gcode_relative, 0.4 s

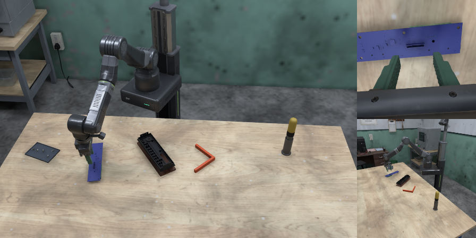R 676 58 91, -12 0 -99, 84 53 -10, 49. Base. Camera 1584 1017 1344, -68 -37 -64, -46 89 -2

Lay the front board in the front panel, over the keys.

G91 G1 X-0.2 Y-0.2 Z-3.7
